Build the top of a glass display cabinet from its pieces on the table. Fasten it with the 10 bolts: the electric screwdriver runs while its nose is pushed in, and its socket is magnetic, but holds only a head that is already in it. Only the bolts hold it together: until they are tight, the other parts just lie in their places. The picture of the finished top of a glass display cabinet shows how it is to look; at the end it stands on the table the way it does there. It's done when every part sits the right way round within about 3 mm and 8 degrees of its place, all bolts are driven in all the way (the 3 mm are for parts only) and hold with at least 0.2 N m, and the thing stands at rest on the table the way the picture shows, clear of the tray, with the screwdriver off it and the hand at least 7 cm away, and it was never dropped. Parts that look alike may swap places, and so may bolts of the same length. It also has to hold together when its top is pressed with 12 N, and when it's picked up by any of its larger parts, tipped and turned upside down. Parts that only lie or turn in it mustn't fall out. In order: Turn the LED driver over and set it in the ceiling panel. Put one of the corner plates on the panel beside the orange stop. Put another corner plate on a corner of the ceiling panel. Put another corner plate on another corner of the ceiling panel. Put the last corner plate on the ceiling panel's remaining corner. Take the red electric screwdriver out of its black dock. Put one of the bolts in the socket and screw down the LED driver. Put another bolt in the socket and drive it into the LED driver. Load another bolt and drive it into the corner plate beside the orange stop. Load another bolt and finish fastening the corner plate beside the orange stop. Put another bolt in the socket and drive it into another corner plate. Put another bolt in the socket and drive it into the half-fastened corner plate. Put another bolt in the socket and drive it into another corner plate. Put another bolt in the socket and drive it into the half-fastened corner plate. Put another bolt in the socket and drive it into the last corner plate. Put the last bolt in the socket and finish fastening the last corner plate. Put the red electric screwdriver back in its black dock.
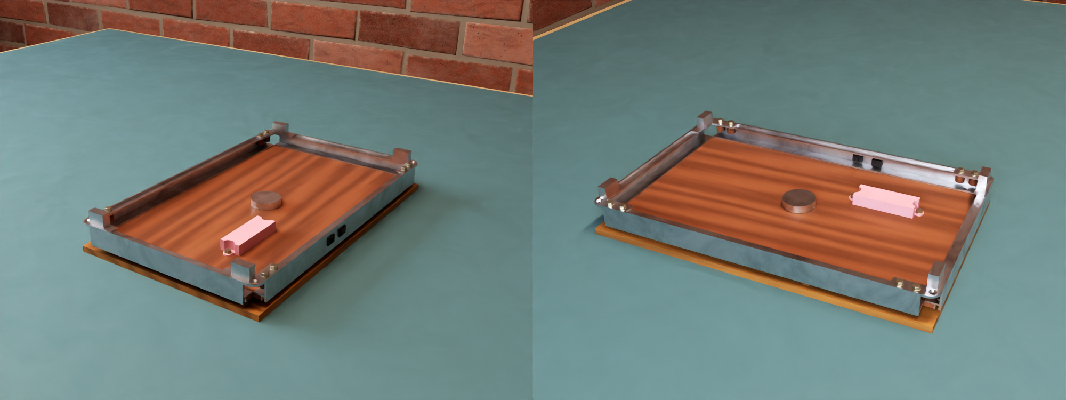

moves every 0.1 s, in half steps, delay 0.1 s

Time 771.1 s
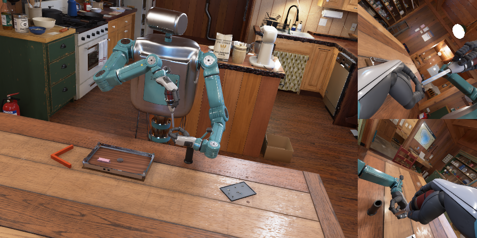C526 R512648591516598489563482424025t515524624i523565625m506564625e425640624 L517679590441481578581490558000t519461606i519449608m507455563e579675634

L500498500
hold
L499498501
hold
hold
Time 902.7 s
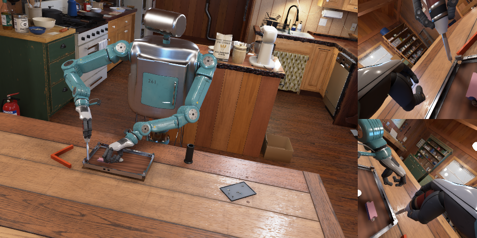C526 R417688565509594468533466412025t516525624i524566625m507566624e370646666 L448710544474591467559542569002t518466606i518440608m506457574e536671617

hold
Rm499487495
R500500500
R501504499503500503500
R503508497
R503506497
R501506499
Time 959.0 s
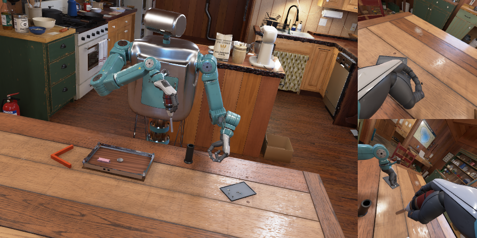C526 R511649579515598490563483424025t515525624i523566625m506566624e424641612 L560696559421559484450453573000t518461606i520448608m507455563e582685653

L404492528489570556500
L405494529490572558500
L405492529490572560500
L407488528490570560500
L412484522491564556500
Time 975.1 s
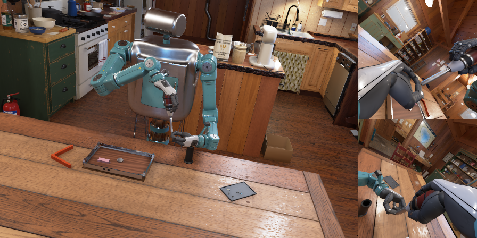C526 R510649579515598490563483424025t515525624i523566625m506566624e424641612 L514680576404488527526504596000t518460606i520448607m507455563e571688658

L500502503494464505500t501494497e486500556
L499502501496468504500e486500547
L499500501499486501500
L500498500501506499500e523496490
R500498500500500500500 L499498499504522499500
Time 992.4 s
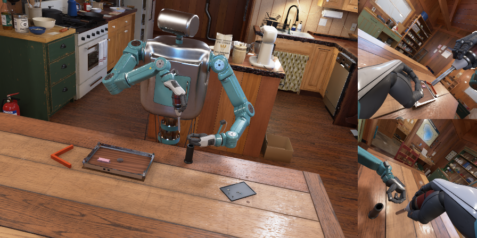C526 R521651588511599493563487423025t515525624i523566625m506566624e436642623 L535685583409510541542501591000t518459606i520449608m506455564e620669648

R494500500501500501500 L497502500499500499500e527462473
R463512501506500503500 L481506503494500487500t500500499i500501498m500500502
R428524501510502508500 L459510508487502474500t500504500i499495499m500500506
R406532504512502511500 L430514515478504463500t500507501i499492500
R406532504511502512500 L414516518475504461500i498492500m500500506
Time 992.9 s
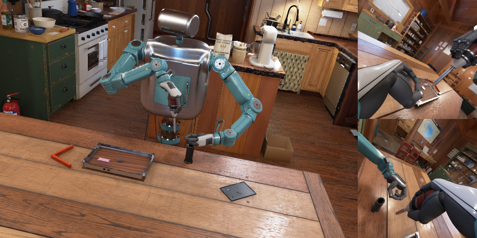C526 R511655589508600497563493422025t515525624i523566625m506566624e427643627 L529687584412524541543502590000t518460605i520447607m507456568e624661641

R430526504509502510500 L430514518477502469500m500501505
R455514501507500507500 L453508513484500479500t500502500m500500502
R467508500504500504500 L467506511489500485500m500500502
R467510500504500504500 L468506510489500485500
R465510500504502504500 L467508511489500485500e491466457
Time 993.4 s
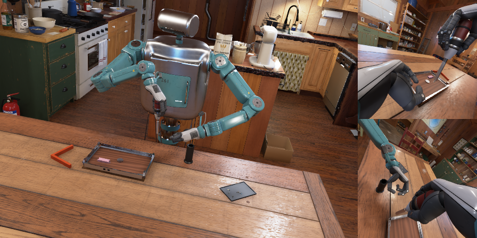C526 R495661589501600503562502422025t515525624i523566625m506566624e418644632 L515691588421549537545506589003t518466606i518440608m507456573e622653629

R465510500504502504500 L467506511488502487500
R463510501504500504500 L462506515488504487500
R462510499505500506500 L461506514487502485500
R460510501505502506500i498486495 L460510512485500484500
R460510501505502506500 L460510509484500485500
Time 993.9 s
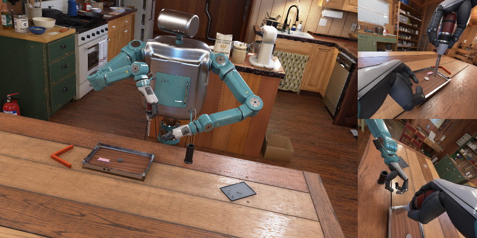C526 R486664589497600507562508422025t515525624i523566625m506566624e413644635 L506693591428561532548510587003t518466606i518440608m507456574e618654625

R455514501505500506500 L454512512482502484500
R432524502510500508500 L432518521474502475500
R411532503511502509500 L411522529465500470500
R401534503511504512500 L401524533458500468500e388562510
R399532502512502513500 L403524533458498468500
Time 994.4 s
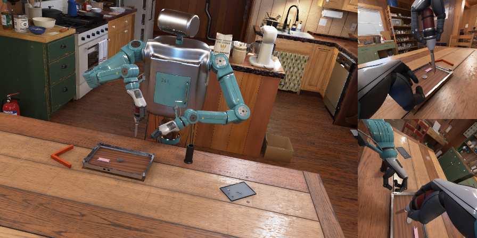C526 R470670590490599514560517422025t515525624i523566625m506566624e405644642 L491698595442580518552518584003t518466606i518440608m507456574e602669627

R404532501512502513500 L406526533456498469500
R406534501512502511500 L409528534457496474500e386528517
R412534501512502511500 L418528534460496477500
R422534500509502510500 L429526532463496480500
R439532501507502510500 L440524530468496483500
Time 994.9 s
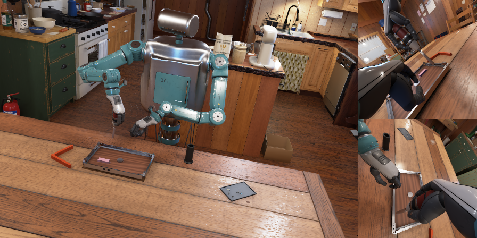C526 R444679591481595525556532423025t515525624i523566625m506566624e396642652 L467706603465592484556534575003t518466606i518440608m507456574e572678631

R456532502505502506500 L452518524475498487500e438504524
R476532503504500504500 L472510514486498494500
R490528504
R497514503
L501500501500502500500
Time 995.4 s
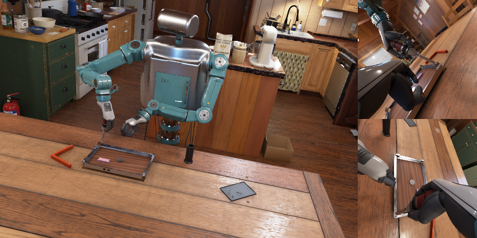C526 R433688592476592530553538425025t515525624i523566625m506566624e394643656 L457710607474591467558542570003t518466606i518440608m507456574e558680637

hold
hold
Rm500487494
hold
hold
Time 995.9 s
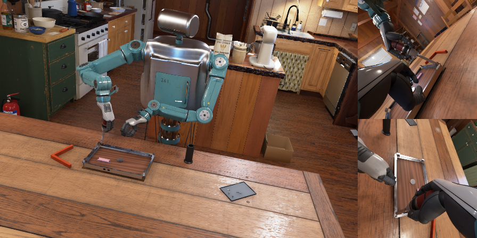C526 R433688592476592530553538424025t515525624i523566625m506566624e394643656 L457710607474591467559542569003t518466606i518440608m507456574e559680637

Rt503533487
hold
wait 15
Rt504533487
hold
hold
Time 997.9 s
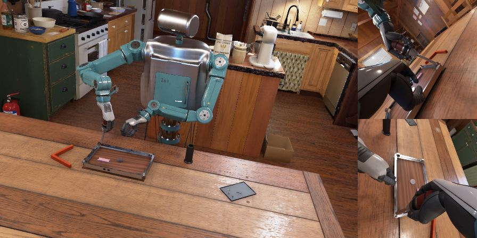C526 R433688592476592530553538424025t516525624i524566625m507566624e394643656 L457710607474591467559542569003t518466606i518440608m507456574e559680637

hold
hold
Rt503533487
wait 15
Rt502533487
hold
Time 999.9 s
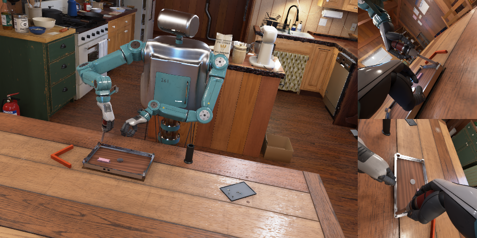C526 R433688592476592530553538424025t516525624i524566625m507566624e394643656 L457710607474591467559542569003t518466606i518440608m507456574e559680637

hold
hold
hold
hold
hold
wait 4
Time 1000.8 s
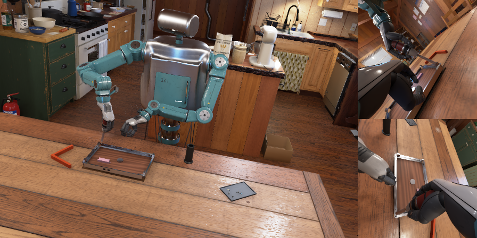C526 R433688592476592530553538424025t516525624i524566625m507566624e394643656 L457710607474591467559542569003t518466606i518440608m507456574e559680637

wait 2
R500500500
R501506501499500499500
R501510501
R500508500499500499500i498487496
R500504500t503533487
R499502501
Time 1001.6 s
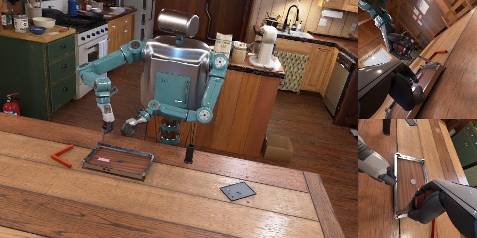C526 R433690592477593529553537424025t516525624i524566625m507566624e394644657 L457710607474591467559542569003t518466606i518440608m507456574e559680637

hold
R500500500
R500502500
hold
R501500499
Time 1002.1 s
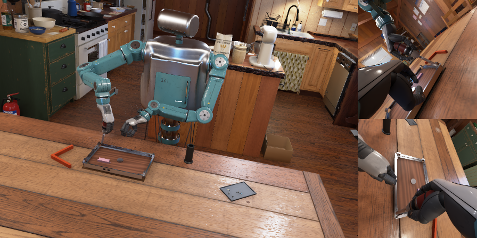C526 R433691592477593529554537424025t516525624i524566625m507566624e394644657 L457710607474591467559542569003t518466606i518440608m507456574e559680637

hold
R503498497
hold
R503498497
R503500497
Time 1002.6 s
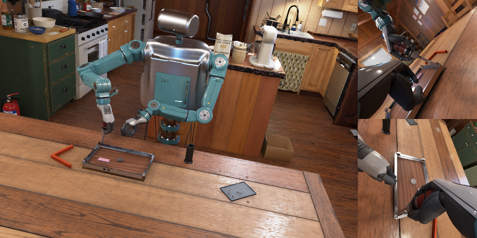C526 R433691592476593529553538424025t516525624i524566625m507566624e394644657 L457710607474591467559542569003t518466606i518440608m507456574e559680637

R500500500496500498500
R494496508492500494500
R488494516485500489500
R480492523478500485500e461480567
R479494530475500482500
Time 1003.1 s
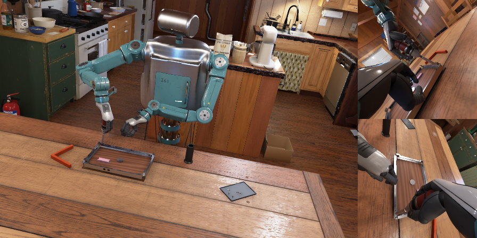C526 R432691594481596522555529422025t516525624i523566625m507565624e392643661 L457710607474591467559542569003t518466606i518440608m507456574e559680637

R476496533474500480500
R479494530475500482500
R483494523479500486500
R489496515486500491500
R495498507
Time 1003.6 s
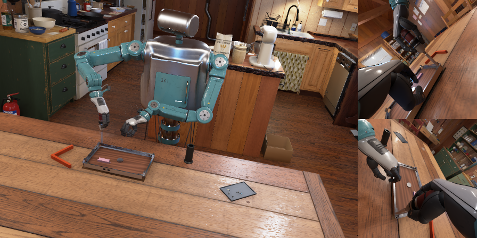C526 R427690601496600502558504419025t516525624i524566625m507566624e382634683 L457710607474591467559542569003t518466606i518440608m507456574e559680637

hold
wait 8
R501500501
R501502501
R500504503
hold
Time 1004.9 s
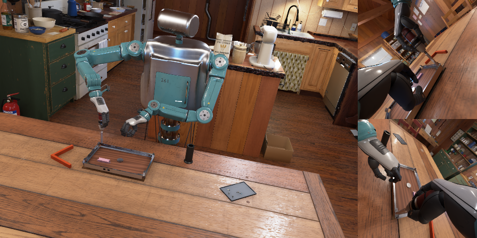C526 R427690601496600501558503419025t516525624i523566625m507566624e382634683 L457710607474591467559542569003t518466606i518440608m507456574e559680637

R500506503
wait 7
R500506500
R499508501
R499512501
R499514501
R500514500
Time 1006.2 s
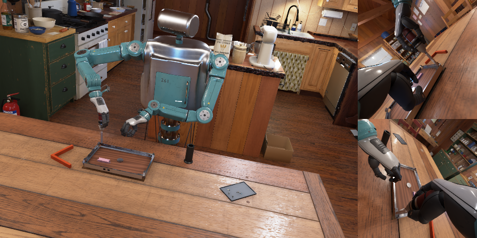C526 R427690601496600501558503419025t516525624i523566625m507565624e382634683 L457710607474591467559542569003t518466606i518440608m507456574e559680637

R500514500
Rm499487495
R500512503
hold
R500514503
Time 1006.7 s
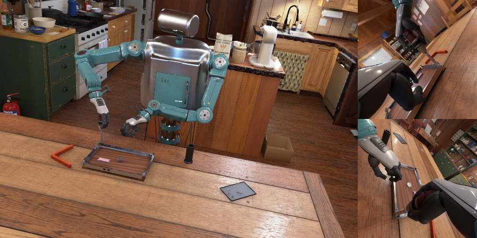C526 R427691601496600501558503419025t516525624i523566625m506565624e382634683 L457710607474591467559542569003t518466606i518440608m507456574e559680637

hold
hold
L499500499
R499514501
hold
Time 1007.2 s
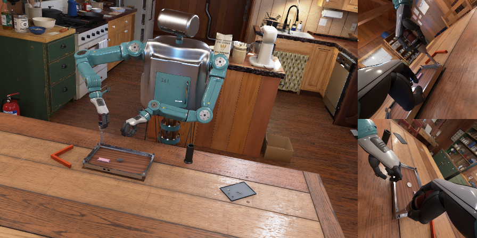C526 R427691601496600501558503419025t516525624i523566625m506565624e382635683 L457710607474591467559542569003t518466606i518440608m507456574e559680637

R500514500
hold
hold
hold
hold
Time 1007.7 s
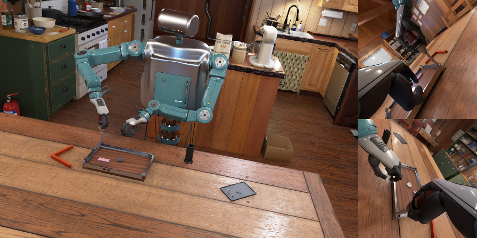C526 R427692601496600501558503419025t516525624i523566625m506565624e382635683 L457710607474591467559542569003t518466606i518440608m507456574e559680637

hold
hold
R500514503
hold
R499514501
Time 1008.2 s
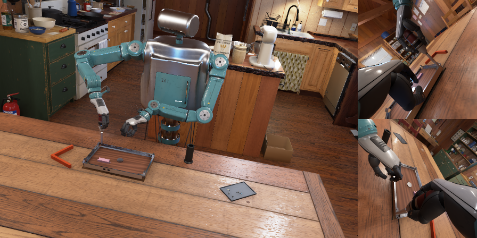C526 R427692601496600501558503419025t516525624i523566625m506565624e382635683 L457710607474591467559542569003t518466606i518440608m507456574e559680637

hold
hold
hold
hold
hold
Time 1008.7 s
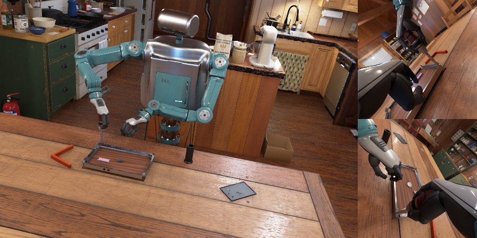C526 R427692601496600501558503419025t516525624i523566625m506565624e382635683 L457710607474591467559542569003t518466606i518440608m507456574e559680637

hold
R499512501500502500500
R497512500t510534487i498490497m499486494
hold
hold
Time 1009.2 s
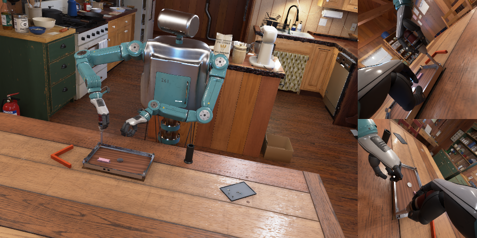C526 R427692601496600501558503419025t514525624i523565625m506565624e382635683 L457710607474591467559542569003t518466606i518440608m507456574e559680637

Ri499488496m500488495
hold
hold
hold
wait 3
R500506503
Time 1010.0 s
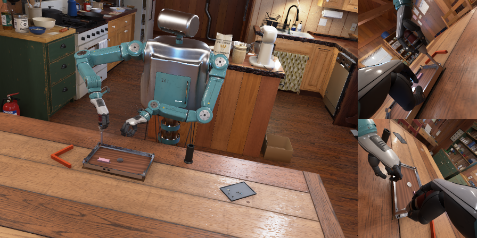C526 R427692601496600501558503418025t515525624i525565625m506565624e382635683 L457710607474591467559542569003t518466606i518440608m507456574e559680637

R500502500
R501502499503500500500
R503502494506500503500
R509504486512500508500
R514506479518500511500
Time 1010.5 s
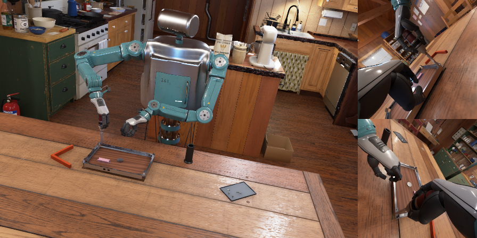C526 R427691600494600503558506419025t515525624i525565625m506565624e383635682 L457710607474591467559542569003t518466606i518440608m507456574e559680637

R518506475522500515500
R518508475522500515500
R518508475522500515500
R515508478521500514500i497488496
R515510481519500512500
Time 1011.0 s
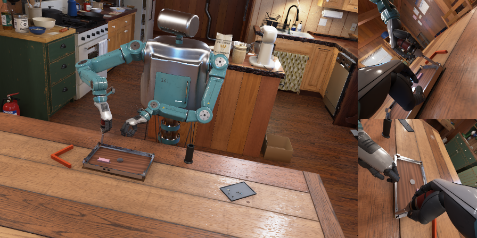C526 R431692594481596522555529422025t516525624i525565625m506565624e389643666 L457710607474591467559542569003t518466606i518440608m507456574e559680637

R514510482515500511500
R511506485511500509500
R509504489508500506500
R506500492
R503496494
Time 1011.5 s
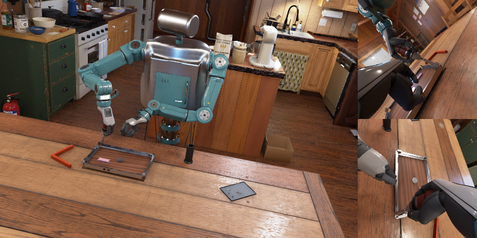C526 R434693591474590534552543426025t516525624i524566625m506565624e396645654 L457710607474591467559542569003t518466606i518440608m507456574e559680637

R503492497
R501488499
R500486500i498487496
R500486500
hold
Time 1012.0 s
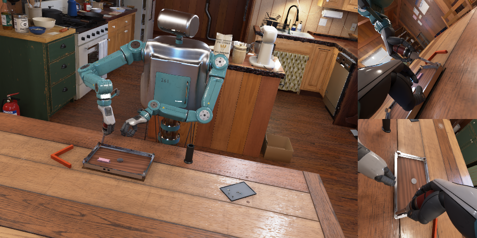C526 R434691591474591533552542426025t516525624i524566625m506565624e396644653 L457710607474591467559542569003t518466606i518440608m507456574e559680637

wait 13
Rt503533487
hold
hold
hold
hold
hold
hold
hold
Rt502533487
hold
hold
hold
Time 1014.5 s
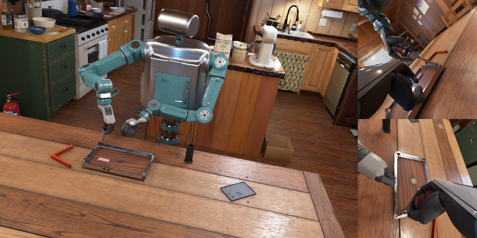C526 R434691591474591533552542426025t516525624i524566625m506565624e396644653 L457710607474591467559542569003t518466606i518440608m507456574e559680637

hold
hold
hold
hold
hold
hold
hold
hold
hold
hold
hold
hold
hold
hold
hold
hold
hold
hold
hold
hold
hold
hold
hold
hold
hold
hold
hold
hold
hold
hold
hold
hold
hold
hold
Rt502533487
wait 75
Rm500487494
hold
hold
hold
hold
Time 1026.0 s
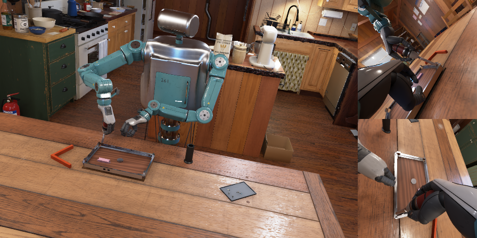C526 R434691591474591533552542426026t515525624i524566625m506566624e396644653 L457710607474591467559542569003t518466606i518440608m507456574e559680637

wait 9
L504490499500498500500
L510472493499494501500
L525464483500488503500
L543468470500480506500
R506486500 L562478458501472507500e534504499
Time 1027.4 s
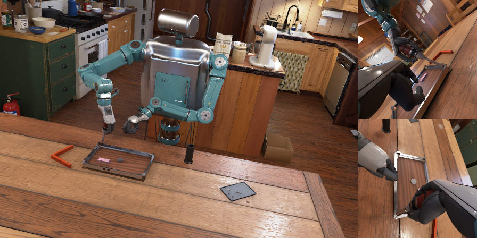C526 R434691591474591533552542426026t515525624i524566625m506566624e396644653 L462704603475590465552543574003t518466606i518440608m507456574e561680637

R513464499 L577488452500466508500
R527448497496498498500 L588496448498462510500
R548444497494498497500 L592500449499460511500e546512515
R565446498495496494500 L593500451501460510500
R582452498493496493500t503533487 L595500450500460508500
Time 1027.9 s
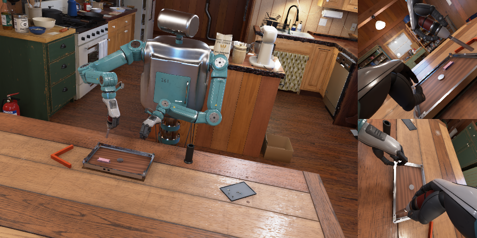C526 R442680590475592530554539425026t515525624i524566625m506566624e397642650 L482702591479588458524546585003t518466606i518440608m507456574e571682639

R592456498490496492500 L595502450498460510500e538504512
R594454496490494492500 L594504452498460510500
R591452496490494492500 L593502454498458510500
R589454495490494492500 L591500458500458508500e526500511
R589454497490496492500 L590500462499460511500
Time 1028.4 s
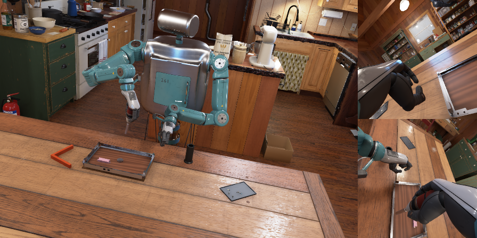C526 R468667589481596520560528425026t515525624i524566625m506566624e408641637 L510702577489586451483547587003t518466606i518440608m507456574e583683643

R591454499492496491500 L592502465499460511500
R591454499492494491500 L594504467499458511500e522502510
R591454499490494492500 L595504468498458510500
R591454499490496492500 L598502468498458510500
R592454498489496491500 L598502471499458511500e517498504
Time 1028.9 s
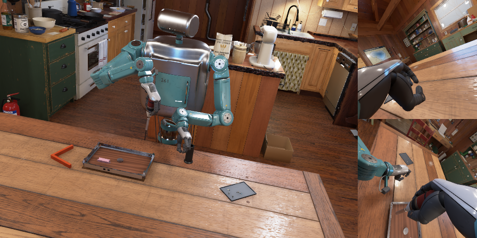C526 R490657588486598513565518426025t515525624i524566625m506566624e420638628 L533703568497585448451544575003t518466606i518440608m507456574e588683645

R592456498489494491500 L598504471499456511500
R587458497492494491500e552462471 L598502471499454511500
R581460497492496491500e542450475 L599500475499454511500
R574464501490496492500 L600502480499454511500
R565472500492496494500 L601506481499452514500e505498493
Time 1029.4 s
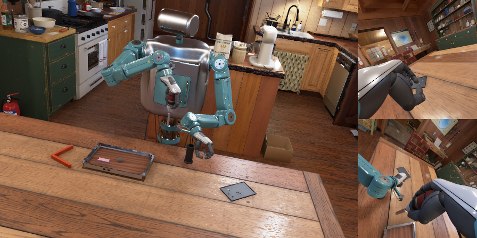C526 R513646587493600504569508428025t515525624i524566625m506566624e435630620 L560703561509586449421537548003t518466606i518440608m507456574e591683646

R555476499495496494500 L600508482499450514500
R538482498496498496500 L599508484499448514500
R518488500 L598508487499444514500e493494480
L600512491499440517500
L599518494499436517500
